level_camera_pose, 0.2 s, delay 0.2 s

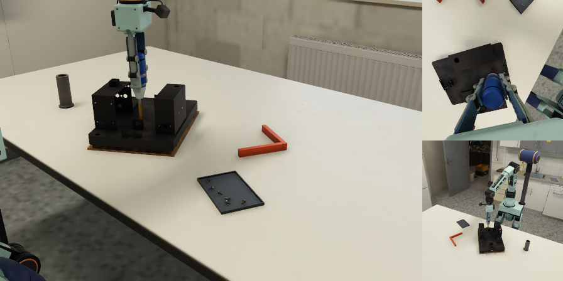R -183 331 1091, 0 100 0, -18 0 -98, 36. Base. Camera 514, 0 42 91, 100 0 0
R454583523500600500482500402036 B500500500

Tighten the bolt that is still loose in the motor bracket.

R454581523500600500482500402000
